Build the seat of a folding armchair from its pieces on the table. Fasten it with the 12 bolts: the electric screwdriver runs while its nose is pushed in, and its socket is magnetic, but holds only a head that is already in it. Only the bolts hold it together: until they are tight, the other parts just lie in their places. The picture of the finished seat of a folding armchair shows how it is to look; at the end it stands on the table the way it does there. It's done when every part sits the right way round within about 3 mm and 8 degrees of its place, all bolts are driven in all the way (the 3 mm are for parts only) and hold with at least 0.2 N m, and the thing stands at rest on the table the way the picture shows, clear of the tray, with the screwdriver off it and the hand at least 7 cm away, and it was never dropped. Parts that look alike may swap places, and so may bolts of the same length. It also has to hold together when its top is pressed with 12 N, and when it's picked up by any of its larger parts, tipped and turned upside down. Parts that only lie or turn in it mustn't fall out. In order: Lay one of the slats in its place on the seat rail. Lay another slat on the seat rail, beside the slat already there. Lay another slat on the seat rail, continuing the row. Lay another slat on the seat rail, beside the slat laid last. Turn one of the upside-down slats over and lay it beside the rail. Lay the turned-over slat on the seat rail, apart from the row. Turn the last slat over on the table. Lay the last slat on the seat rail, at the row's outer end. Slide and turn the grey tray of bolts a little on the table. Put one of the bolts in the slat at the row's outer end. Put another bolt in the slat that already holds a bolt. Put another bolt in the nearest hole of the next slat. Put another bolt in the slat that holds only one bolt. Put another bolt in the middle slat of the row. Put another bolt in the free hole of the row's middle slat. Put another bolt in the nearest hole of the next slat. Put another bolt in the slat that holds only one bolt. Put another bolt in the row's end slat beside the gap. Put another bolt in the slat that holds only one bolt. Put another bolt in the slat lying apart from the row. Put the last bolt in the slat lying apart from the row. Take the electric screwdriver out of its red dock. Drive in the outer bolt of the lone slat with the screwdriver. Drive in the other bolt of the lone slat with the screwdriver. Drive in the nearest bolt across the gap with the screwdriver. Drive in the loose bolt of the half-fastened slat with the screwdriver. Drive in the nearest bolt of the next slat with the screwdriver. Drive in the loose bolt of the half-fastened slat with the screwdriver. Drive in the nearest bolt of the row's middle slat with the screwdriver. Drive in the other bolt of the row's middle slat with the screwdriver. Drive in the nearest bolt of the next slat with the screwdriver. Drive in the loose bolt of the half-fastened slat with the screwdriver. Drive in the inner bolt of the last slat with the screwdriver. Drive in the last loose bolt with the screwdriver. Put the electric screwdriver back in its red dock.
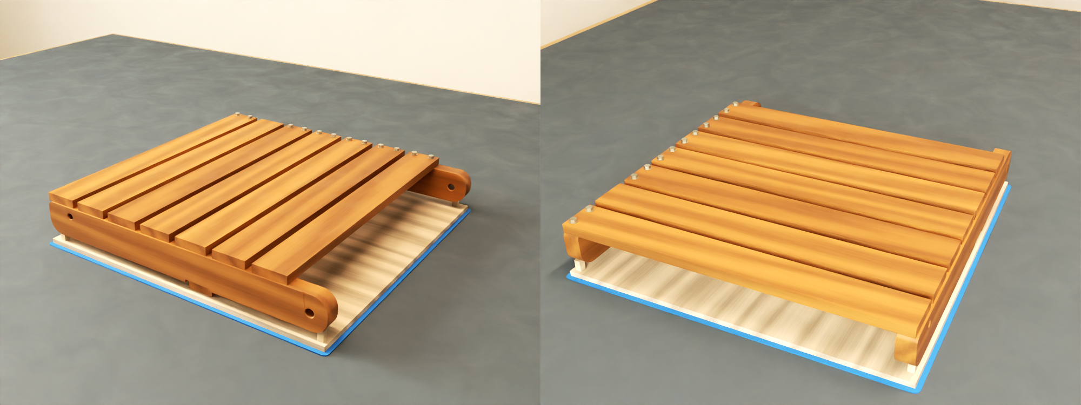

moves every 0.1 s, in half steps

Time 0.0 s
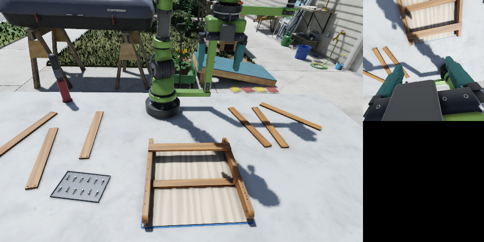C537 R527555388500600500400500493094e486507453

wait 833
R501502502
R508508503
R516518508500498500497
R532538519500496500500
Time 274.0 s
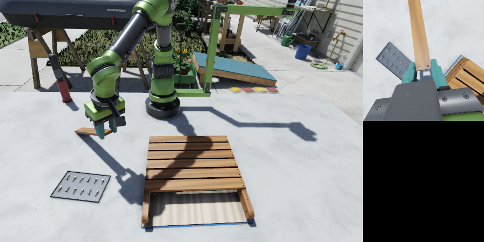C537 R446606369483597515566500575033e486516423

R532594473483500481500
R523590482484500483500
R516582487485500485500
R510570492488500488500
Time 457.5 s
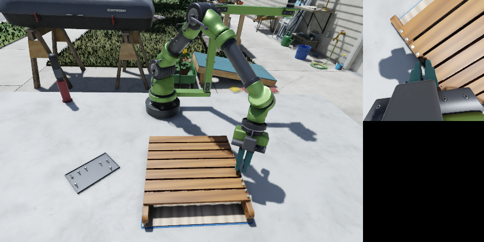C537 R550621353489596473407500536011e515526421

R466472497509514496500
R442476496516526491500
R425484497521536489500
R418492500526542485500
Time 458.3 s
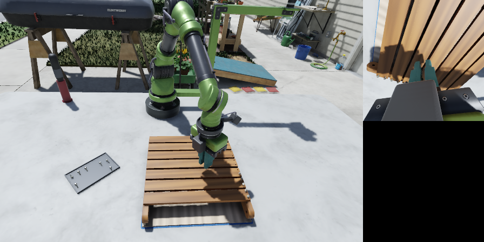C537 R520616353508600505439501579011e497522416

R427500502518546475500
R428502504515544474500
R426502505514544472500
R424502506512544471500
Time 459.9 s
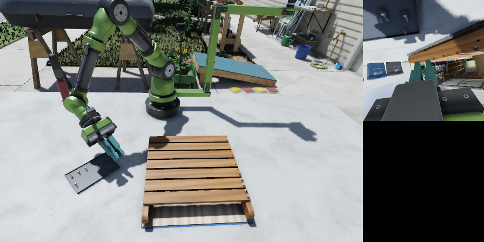C537 R452621361566553446563500577011e448525421

R404526525483538481500
R415534525488528486500e443544498
R430540525492516492500e464548476
R457538516
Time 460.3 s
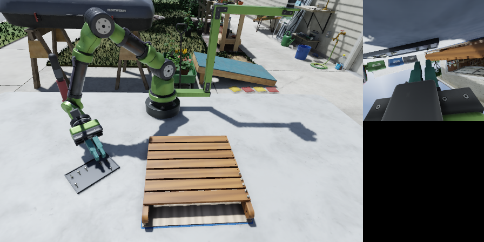C537 R435629367559542431576500565011e436534421

R480530509
R493518503
R498508501
hold
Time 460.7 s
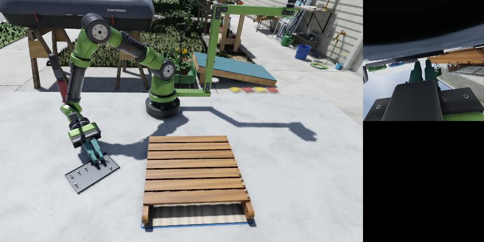C537 R434632367559542431576500565011e433538420

hold
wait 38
R502504499
R502508499
R502510499
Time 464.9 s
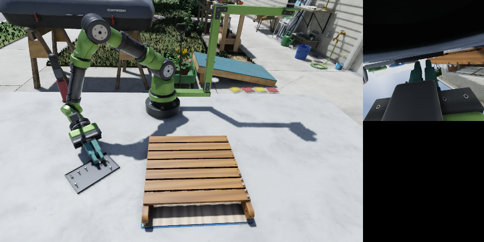C537 R434633367559543432576500565011e433539420

R500512500
R500510500
hold
hold
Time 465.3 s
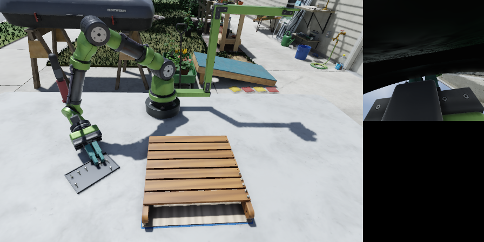C537 R434634367559542431576500565011e432540419

R500500500500500500489
hold
hold
hold
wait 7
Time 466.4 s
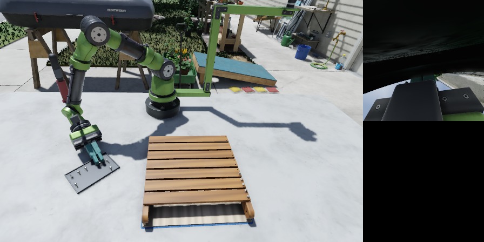C537 R434634367559542431576500565006e432540419

R504490498
R509478496
R528464488501498502500
R551456481503492503500
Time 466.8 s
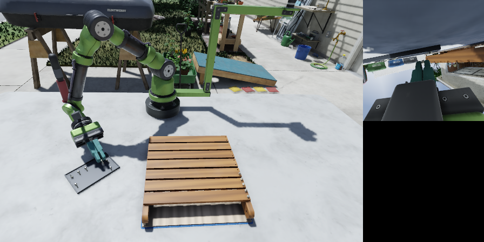C537 R438629365560543432575500566006e435536420

R572454476510478509500
R583460476516466517500
R587468481518460523500
R585476486517456525500
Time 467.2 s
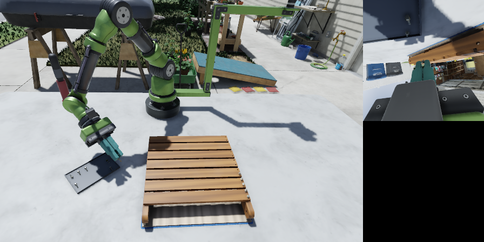C537 R456621361567558454556500583006e451526419

R583480491515456526500
R579482493513456527500
R578484494512454528500
R575486492508454529500
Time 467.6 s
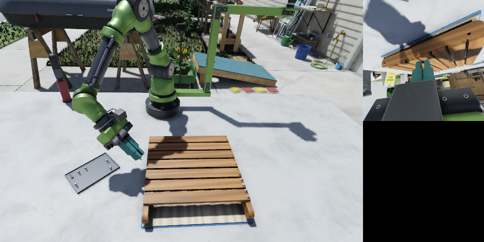C537 R473617359564575483525500597006e464521418

R574490495504454531500
R574490495502456532500
R575492497502456532500
R572494496498454531500
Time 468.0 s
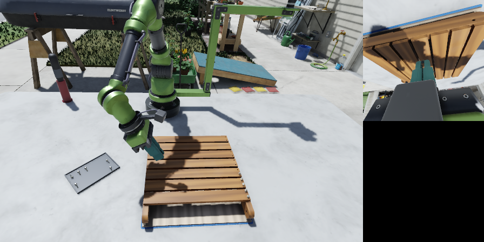C537 R489615358546588503492500600006e476519418

R570494497495454530500
R569492495493456531500
R572492496491456530500
R573494498488456529500
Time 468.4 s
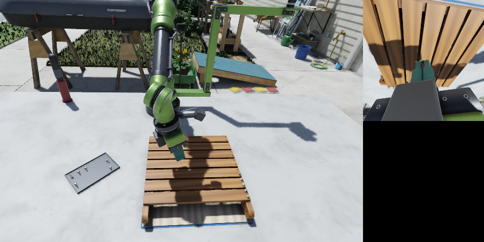C537 R504614358523597510459500591006e487519419

R573496498486454528500
R574496495483454527500
R574496495480456524500
R574496495479456522500
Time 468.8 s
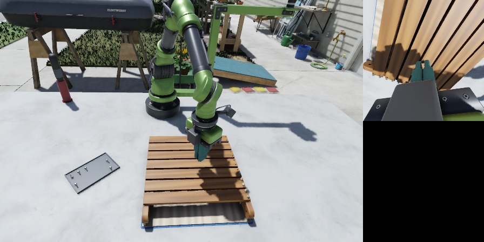C537 R520613357502600500431501573006e497519421

R577498498476456521500
R580500499475456519500
R588504502475456517500
R594510506476458515500
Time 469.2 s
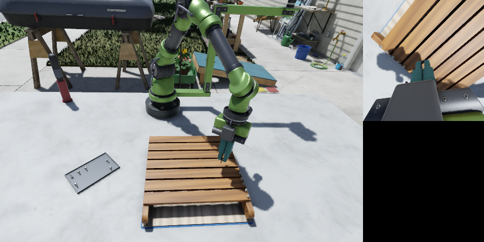C537 R538613357490598481411500546006e506520425

R584522510482470510500
R567532509489484505500
R539532505
R517526504499498498500
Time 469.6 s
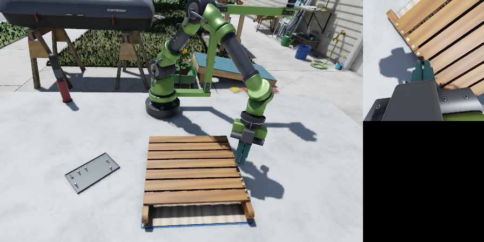C537 R550619358489596473407500536006e515523426

R503516501
hold
hold
hold
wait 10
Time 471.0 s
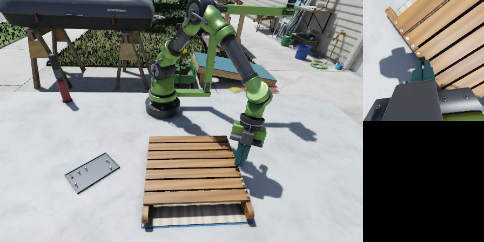C537 R550621358490596473407501536006e515524425

R501504497
R501506497
R500506500
R500504500
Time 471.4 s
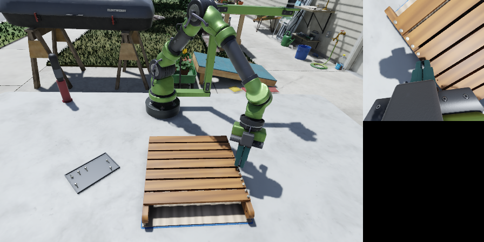C537 R550622358490596473407501536006e515524425

R498504501
hold
R498502501
hold
R498502501
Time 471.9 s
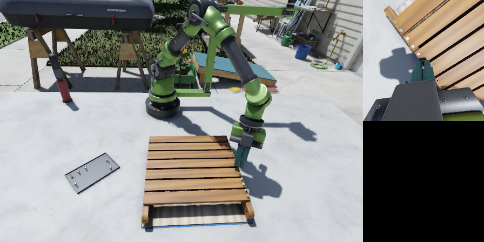C537 R550622358491596473407501536006e515524425

hold
hold
hold
R498502501
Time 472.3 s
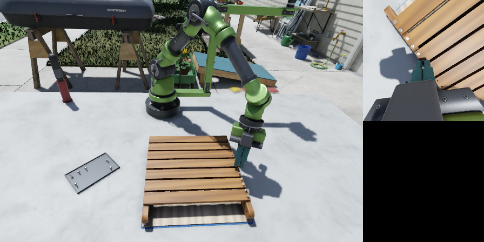C537 R550622358491596473407501536006e515524425

R500506500
R499508498501500502515
R499506498500500500505
R500502500500500500500
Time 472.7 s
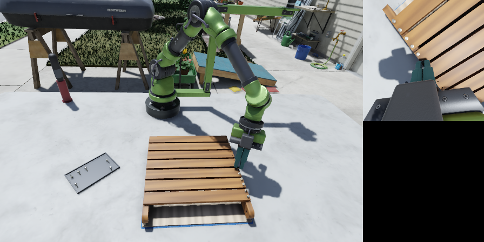C537 R550623358490596473407501536006e516525424

hold
R500500500
hold
hold
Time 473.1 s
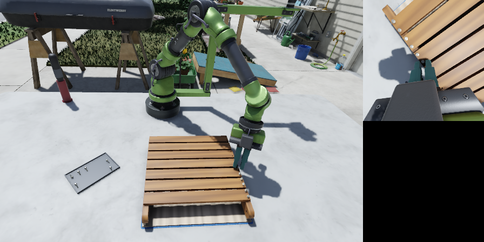C537 R550624358490596473407501536011e516525424

hold
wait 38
R500496500
R500486500
R495478498502502499500
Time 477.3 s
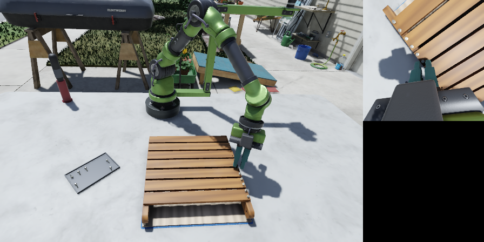C537 R550622358490596473407501536011e515524424

R478472494506508498500
R459472489509516496500
R439478489516528491500
R422486489522538486500
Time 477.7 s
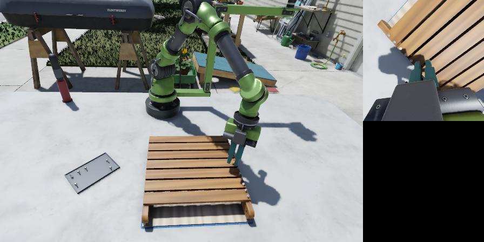C537 R542617356491598481412501547011e510522423

R414492491525544483500
R414496491526544480500
R416498492524544479500
R419500493523544477500
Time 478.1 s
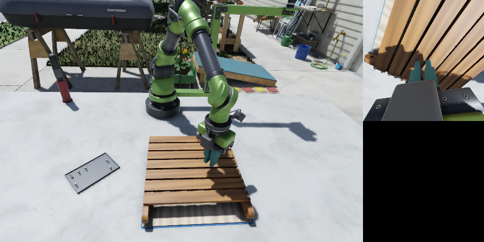C537 R524616354503600501432501573011e499521418

R420502495520546476500
R420502495517546473500
R419502497514544472500
R417502498514544470500
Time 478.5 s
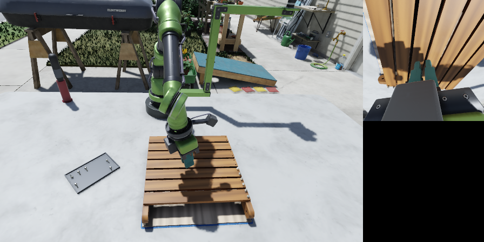C537 R506616353524597510460501592011e488521415

R418504500511544469500
R418504500507544471500
R418504502505544470500
R418504500502546469500
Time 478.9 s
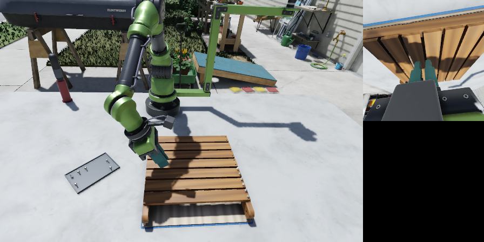C537 R489616353548588503492501600011e476522414

R416506501500546470500
R414506501498544468500
R410506503494544470500
R407508506492544471500
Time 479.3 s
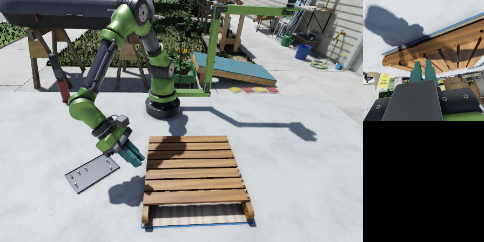C537 R470618353564574482526500597011e462524415

R405510507488544470500
R404514510486544471500
R404518510485544474500
R403520512485542476500
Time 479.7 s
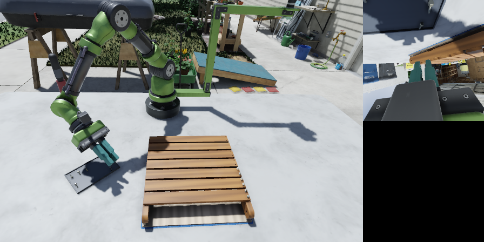C537 R449620355568557454556500583011e447529417

R400524516485538480500
R403528517485532485500
R417532520489520489500
R434534519496510495500e463544494
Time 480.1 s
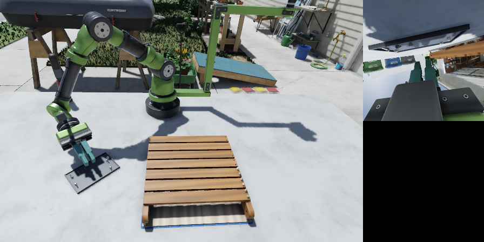C537 R429626359561543434573500568011e433538420

R462532514499504498500
R485526506
R494514502
hold
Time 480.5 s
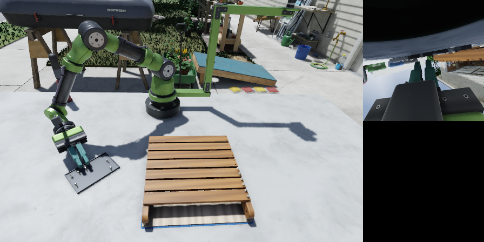C537 R424632361561542433574500567011e430544418

hold
hold
R500500500
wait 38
R501504497
R501508497
R502512499
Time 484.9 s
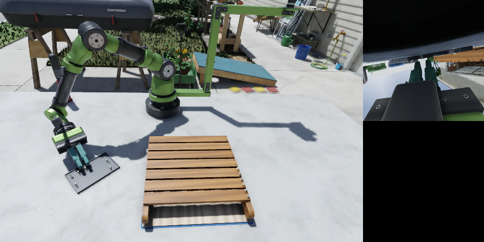C537 R424632361561542433575500567011e429544418

R502512499
R500508500
hold
hold
R500500500500500500489
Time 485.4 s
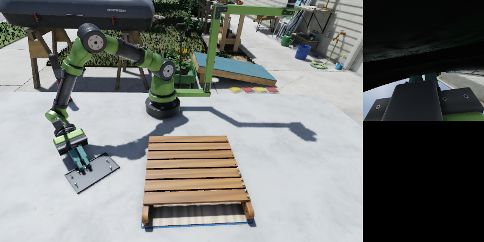C537 R424634361561542433575500567011e429545418

hold
hold
hold
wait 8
R502498499
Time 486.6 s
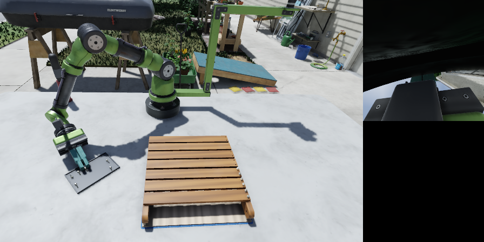C537 R424634361561542433575500567006e429545418

R504490498
R511478495
R533464491501498502500
R556454483503492503500
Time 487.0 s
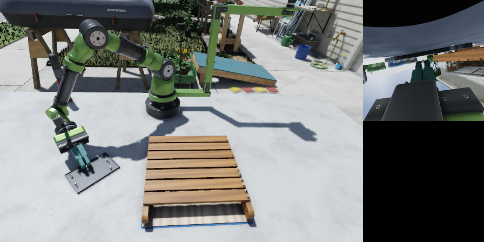C537 R427630360561543433574500567006e432541418

R577454483508480510500
R590462486515468515500
R596470490517458521500
R597476494517454525500
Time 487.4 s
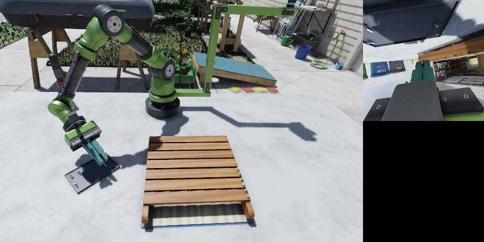C537 R446621356568555451558500581006e446531416

R594480495515454526500
R589484495513454527500
R587486496511452530500
R586488499509452531500
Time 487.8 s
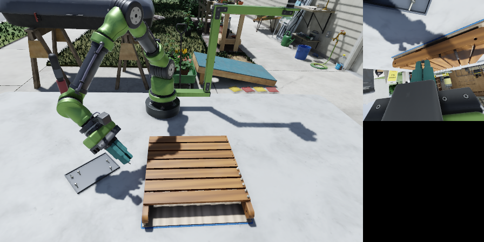C537 R466618356566573482527500596006e461525414

R582488500504454531500
R581488501502454530500
R579490502500452530500
R578490504498452531500
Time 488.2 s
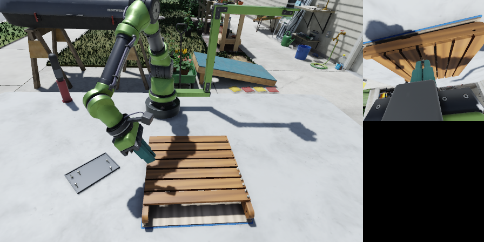C537 R483615356550587504492500600006e474521415

R576492505493454531500
R575492503491454530500
R576494505488454529500
R578496504486454530500
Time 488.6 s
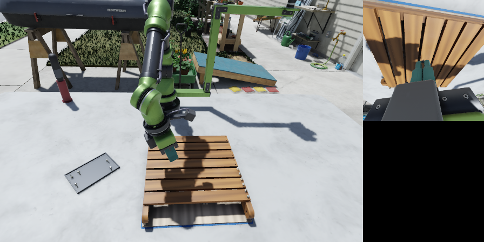C537 R499614357526596511458500591006e486519417

R578496504483454527500
R578494506482452525500
R578494506480454524500
R580494505477454523500
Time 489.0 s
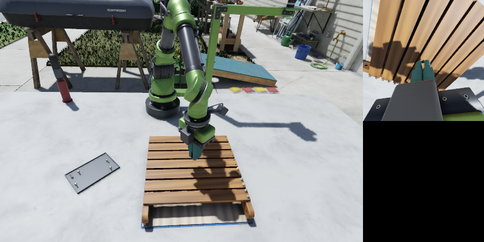C537 R516613358504600503430500571006e496518422

R582496509475454519500
R585498512475454517500
R590504514473454513500
R596510516474456511500
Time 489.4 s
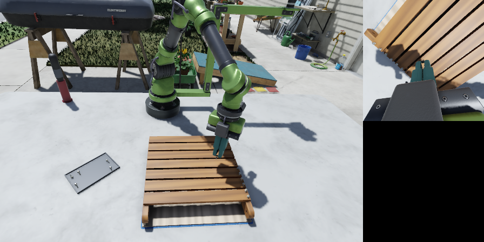C537 R535612360493598483410501543006e504517428

R586522518482470508500
R571532518489484505500
R541532511494492500500
R515528505
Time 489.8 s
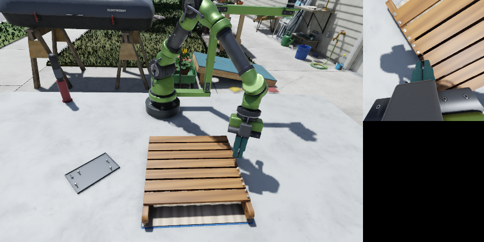C537 R549618364492596472404500528006e512520429

R501518502
hold
R500500500
hold
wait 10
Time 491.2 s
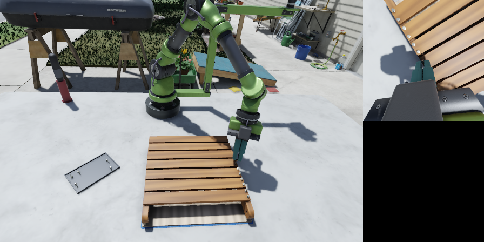C537 R550620364493596472404501528006e513521428

R501506497
R503510497
R502508499
R500504500
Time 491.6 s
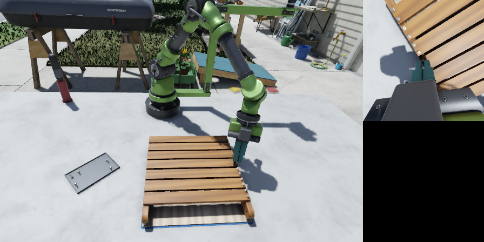C537 R550622363493596472404501528006e513521428

R500504500
hold
R500502500
R500502500
hold
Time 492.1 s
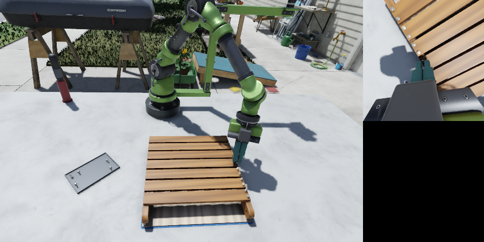C537 R550622363493596472404501528006e514522428

hold
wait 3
R500502500
R500506500500500500514
R500506500500500500505
